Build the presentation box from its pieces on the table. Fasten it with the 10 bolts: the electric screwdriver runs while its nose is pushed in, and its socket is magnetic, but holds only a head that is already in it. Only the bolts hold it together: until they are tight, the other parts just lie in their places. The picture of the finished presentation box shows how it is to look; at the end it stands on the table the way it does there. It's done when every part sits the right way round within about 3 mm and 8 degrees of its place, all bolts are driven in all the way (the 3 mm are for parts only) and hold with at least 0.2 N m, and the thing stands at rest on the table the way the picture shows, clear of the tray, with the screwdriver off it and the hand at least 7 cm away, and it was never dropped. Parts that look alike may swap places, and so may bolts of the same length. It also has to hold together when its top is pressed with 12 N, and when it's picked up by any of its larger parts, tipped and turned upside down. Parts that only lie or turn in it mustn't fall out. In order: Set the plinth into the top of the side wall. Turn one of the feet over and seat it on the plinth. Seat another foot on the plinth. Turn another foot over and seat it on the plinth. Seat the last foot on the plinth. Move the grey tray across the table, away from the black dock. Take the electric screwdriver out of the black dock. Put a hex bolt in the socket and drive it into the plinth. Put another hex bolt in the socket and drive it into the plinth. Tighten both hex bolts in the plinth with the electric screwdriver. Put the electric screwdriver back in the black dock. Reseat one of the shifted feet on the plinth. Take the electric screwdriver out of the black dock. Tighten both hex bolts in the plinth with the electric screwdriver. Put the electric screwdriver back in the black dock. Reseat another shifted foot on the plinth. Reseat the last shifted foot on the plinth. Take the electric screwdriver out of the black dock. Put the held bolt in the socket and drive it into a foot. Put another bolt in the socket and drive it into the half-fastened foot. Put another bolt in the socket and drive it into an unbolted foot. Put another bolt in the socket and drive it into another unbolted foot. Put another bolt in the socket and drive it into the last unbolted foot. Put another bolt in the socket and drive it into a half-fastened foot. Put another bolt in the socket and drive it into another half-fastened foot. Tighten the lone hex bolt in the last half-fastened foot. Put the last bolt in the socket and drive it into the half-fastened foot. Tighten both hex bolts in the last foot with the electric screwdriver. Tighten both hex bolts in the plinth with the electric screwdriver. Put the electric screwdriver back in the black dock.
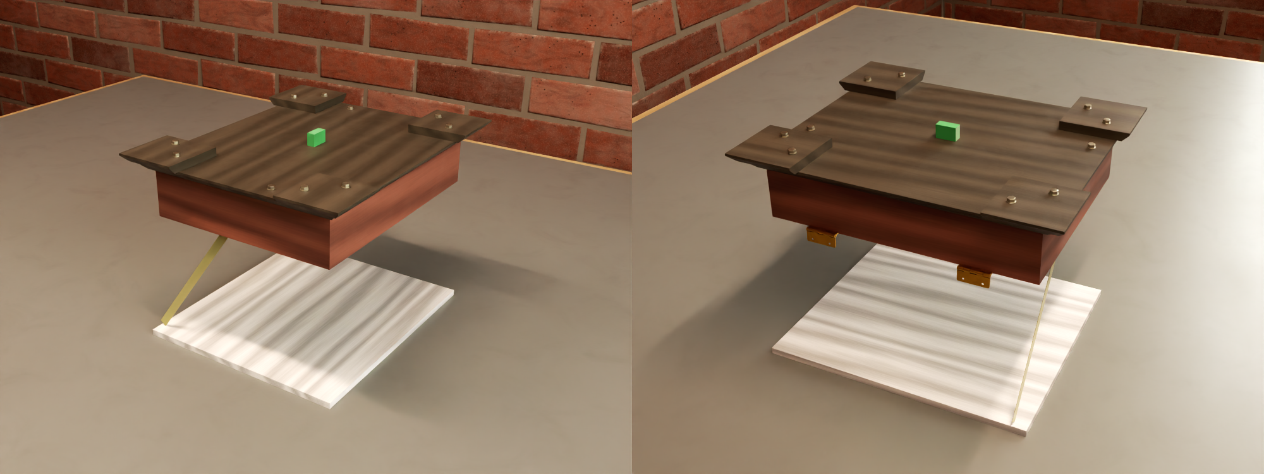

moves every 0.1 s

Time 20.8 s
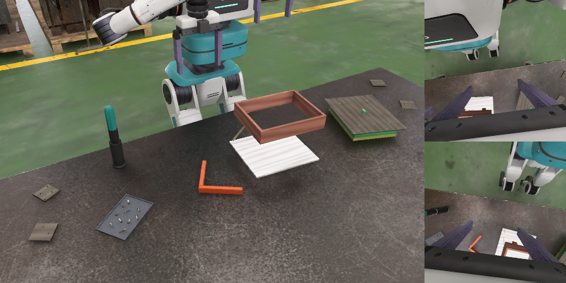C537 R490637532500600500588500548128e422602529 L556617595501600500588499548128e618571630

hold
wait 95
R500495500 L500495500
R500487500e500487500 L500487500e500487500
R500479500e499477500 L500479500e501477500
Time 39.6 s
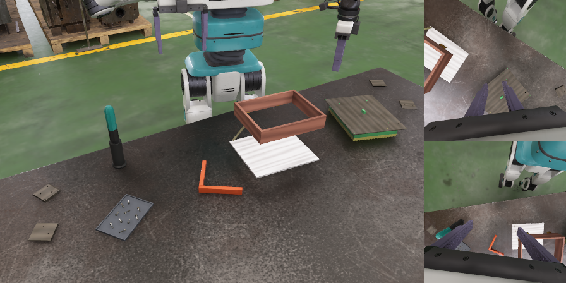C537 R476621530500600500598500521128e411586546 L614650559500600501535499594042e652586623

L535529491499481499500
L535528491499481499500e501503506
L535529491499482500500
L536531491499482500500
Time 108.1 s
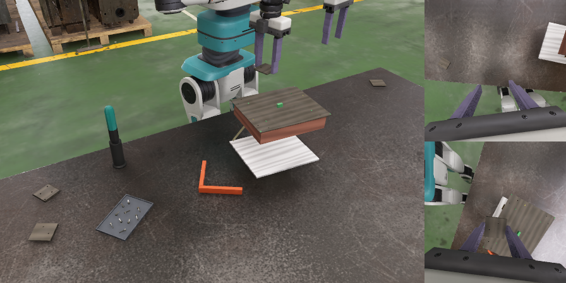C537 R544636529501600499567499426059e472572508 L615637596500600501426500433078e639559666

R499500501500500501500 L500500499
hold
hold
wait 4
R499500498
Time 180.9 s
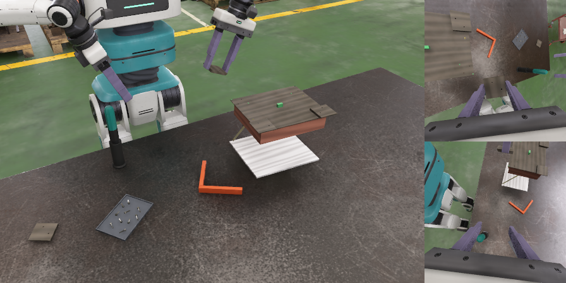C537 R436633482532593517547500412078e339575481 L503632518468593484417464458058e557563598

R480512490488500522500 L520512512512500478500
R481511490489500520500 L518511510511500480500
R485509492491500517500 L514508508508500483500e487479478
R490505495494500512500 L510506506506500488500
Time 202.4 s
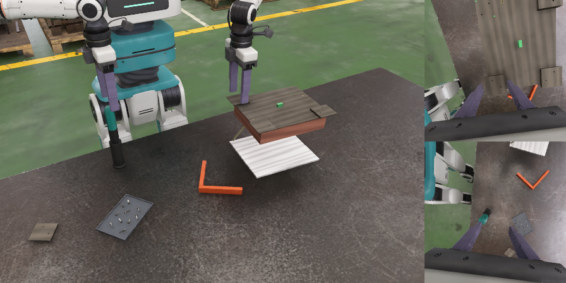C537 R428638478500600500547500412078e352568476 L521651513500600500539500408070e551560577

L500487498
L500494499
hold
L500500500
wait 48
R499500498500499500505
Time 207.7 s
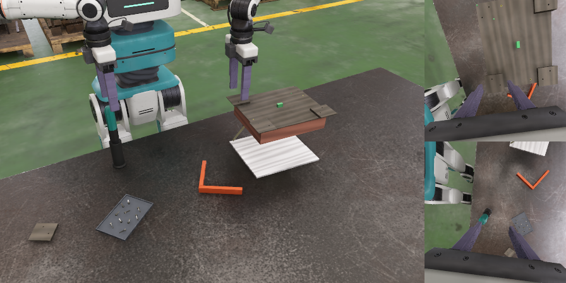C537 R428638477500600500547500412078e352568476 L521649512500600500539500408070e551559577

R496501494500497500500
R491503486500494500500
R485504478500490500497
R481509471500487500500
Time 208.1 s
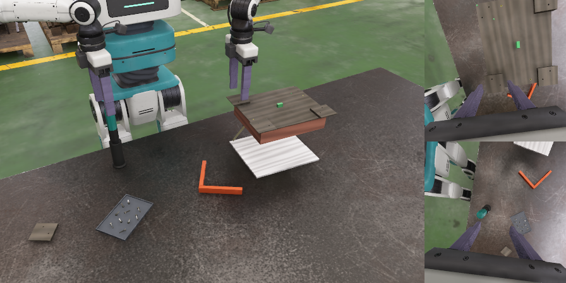C537 R424639472500600500556500417083e349570477 L521649512500600500539500408070e551559577

R479515468500484501500
R478522466500484501500e487510504
R478527467500484500500
R479528468499484500500
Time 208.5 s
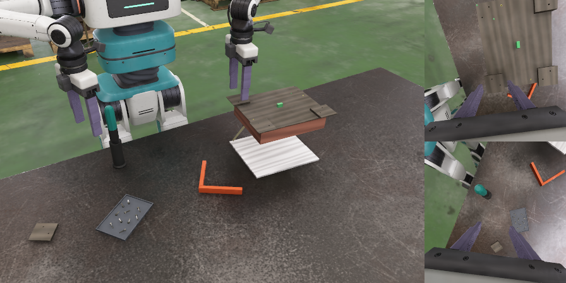C537 R415648457500600501574501433081e343575479 L521649512500600500539500408070e550559578

R480529468499485500500
R479528468499485500500
R477527469499485500500
R477528470499485500500 L500500500
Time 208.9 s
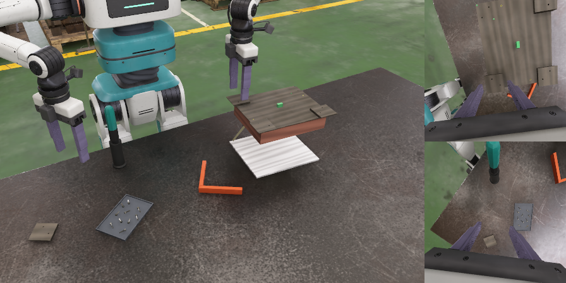C537 R405661443500600501588500452081e340581479 L521649512500600500539500408070e550559578

R479530468499485500500
R480531468500484500500
R481531470500484500500e508509495
R480531469499485500500
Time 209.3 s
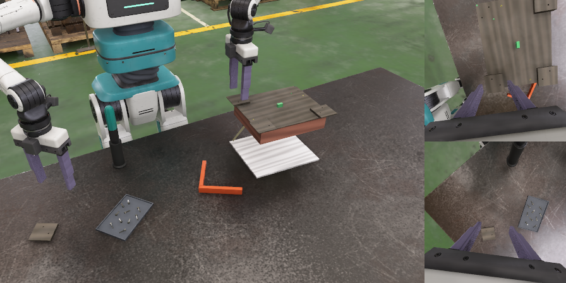C537 R396674430500600501597500474081e342586478 L521649512500600500539500408070e551558577

R480532467499485500500
R482531470499486500500
R486527476499489500500
R490520483499492500500
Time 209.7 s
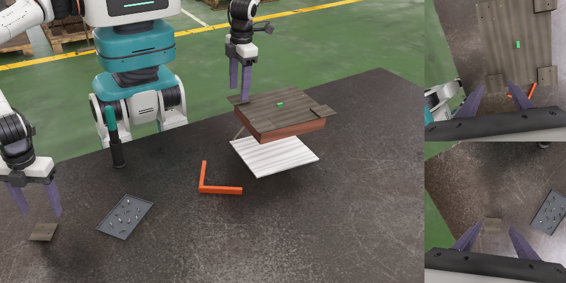C537 R387688417500600501600500494081e349593475 L521649512500600500539500408070e551558577

R495512490
R498506495499498500500
R500502499499499500500
hold
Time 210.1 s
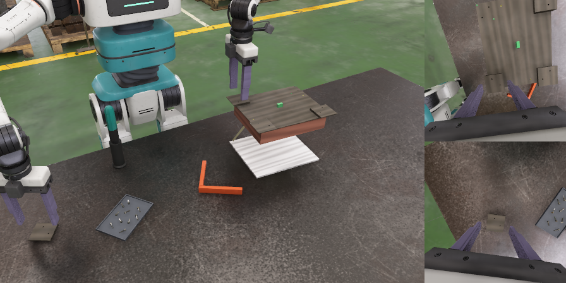C537 R386691414500600500600500499081e351596475 L521649512500600500539500408070e551558577

hold
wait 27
R500500500500500500494
R501502499
R501506499
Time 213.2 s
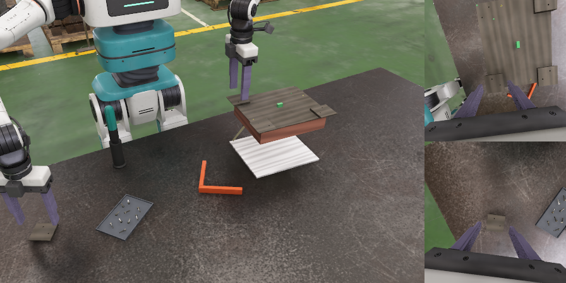C537 R386691414500600500600500498081e351596475 L521649512500600500539500408070e551558577

R501511500500500500504
R500515500
R500516501
R500517501
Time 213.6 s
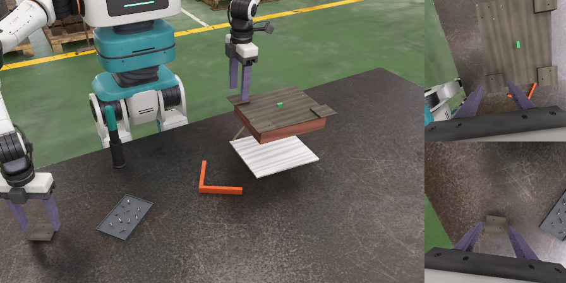C537 R386697414500600500600500498075e353599474 L521649512500600500539500408070e551558577

R500514500
R499511499
R499507499
R499504500
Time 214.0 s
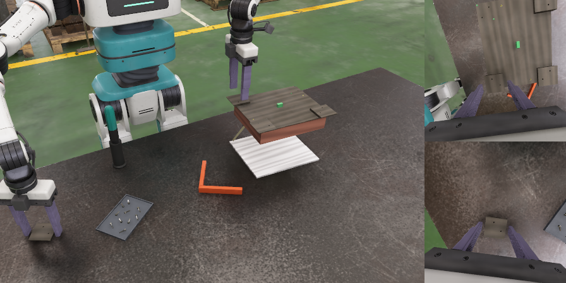C537 R386703414500600500600500498075e355602474 L521649512500600500539500408070e551558577

R500502500
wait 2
R500501500500500500460
R500501500500500500460
R500501500500500500460
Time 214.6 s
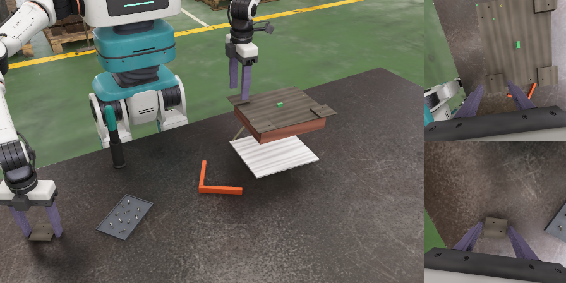C537 R386703414500600500600500498075e355602474 L521649512500600500539500408070e551558577

hold
R500501500500500500460
R499501500500500500490
R499501500500500500490
R499501500500500500490
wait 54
R500500500 L500499500
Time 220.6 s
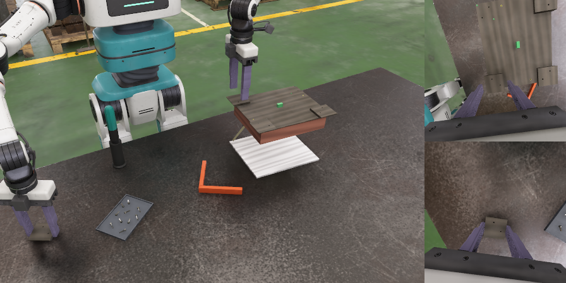C537 R386703414500600500600500498059e355602474 L521649512500600500539500408070e551558577

R500496500 L500495500
R501489500 L500490500
R503481500 L500485500
R502475500 L501483501
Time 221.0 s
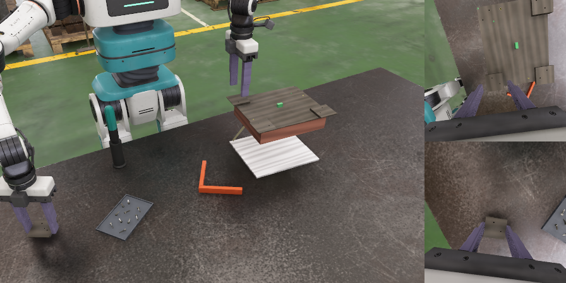C537 R386698414500600500600500498059e353599474 L521645512500600500538500408070e550557578

R500469501 L501483501
R500464501 L500484500500500499500
R499460500 L499488500
R498458500e491479502 L499492500
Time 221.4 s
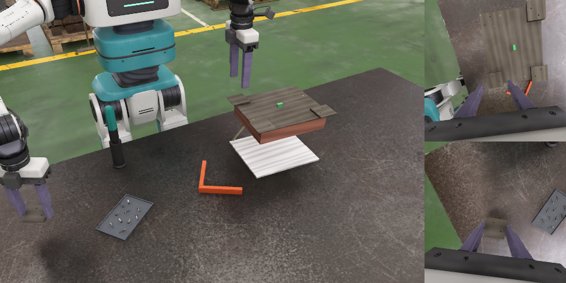C537 R386683414500600499600500498059e348592475 L521638513500600500539500408070e550554580

R499457501
R500457502
R500456500
R500453498
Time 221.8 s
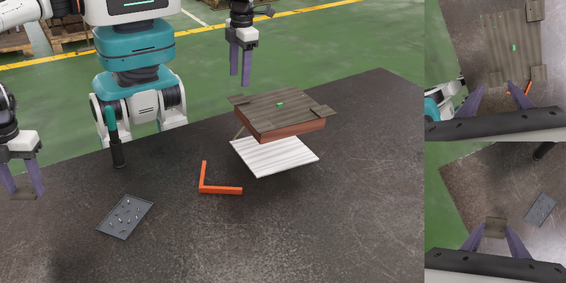C537 R386663415500600499600500498059e344584477 L521637513500600500539500408070e550554580

R501452498
R501454498
R502459499
R502467500
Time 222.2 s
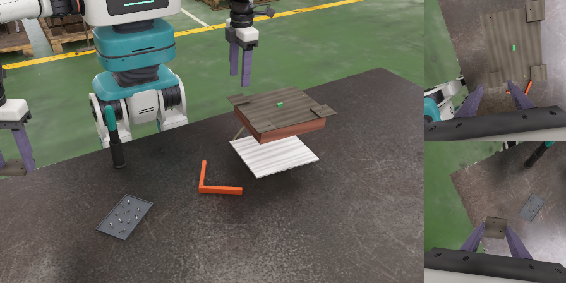C537 R386643414500600500600500498059e345577477 L521637513500600500539500408070e550554580

R501478500
R500488501
R500495501
hold
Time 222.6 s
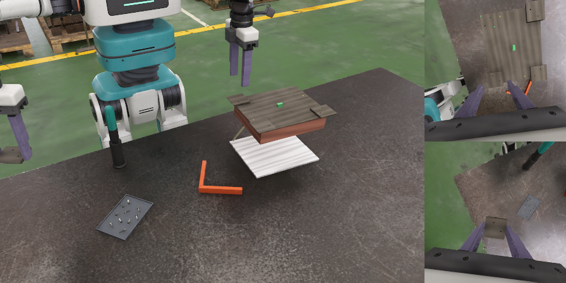C537 R386636414500600500600500498059e345575477 L521637513500600500539500408070e550554580

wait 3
B500500499
R497500500 L499500498 B500500494
R491500502500501500500 L496500495500501500500 B500500486
R484500503500503500500 L493500491500503500500 B500500478
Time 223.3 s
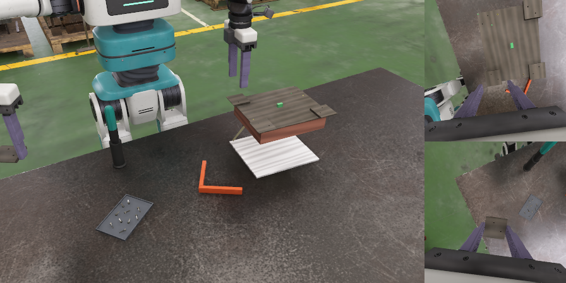C537 R381636415499600500600500496059e342575479 L519637510500600500536500407070e549553576

R480501505500503500500 L491499489500504500500 B500500470
R480501506500503500500 L490500489500503500500 B500500463
R481500506500503500500 L490500490500503500500 B500500456
R482499507501503500500 L490500491500503500500 B500500450
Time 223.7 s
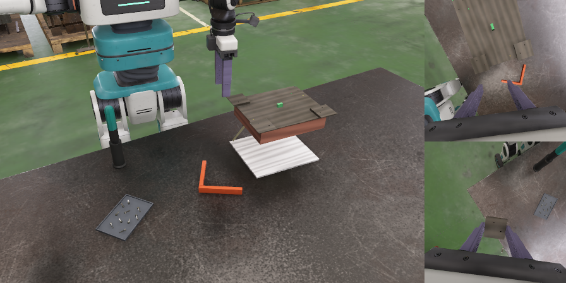C537 R354636424499600500598500480059e324576493 L506637495500600500520500402070e544553557

R483500508501503500500 L490500492500503500500 B500500444
R485500508500503500500 L490500493499503500500 B500500439
R486500508500503500500 L491500494499503500500 B500500434
R488499508500502500500 L492500495 B500500429
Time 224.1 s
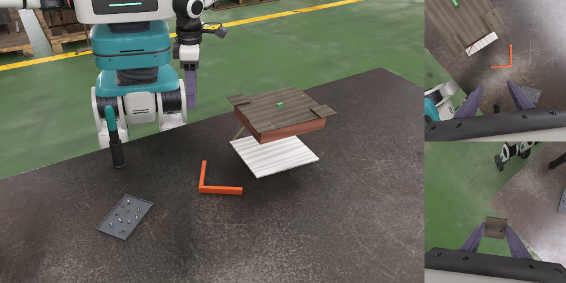C537 R319636445500600500591500458059e305577518 L483637479500600500497500400070e533553532

R489500508500502500500 L492500496500502500500 B500500426
R491500508500502500500 L493499497500502500500 B500500423
R494500507 L494499498 B500500421
R496500505500501500500 L495500499500501500500 B500500419
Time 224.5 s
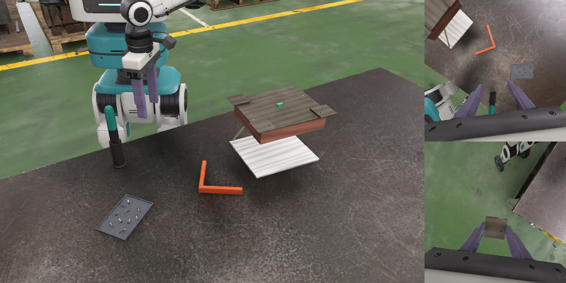C537 R285636477500600500576500435059e290577552 L452637468501600500472501404070e514553506

R497500504 L496500499 B500500419
R498500503 L498500499499501501500 B500500419
L499500500 B500500420
L501500500500500500500 B500500421
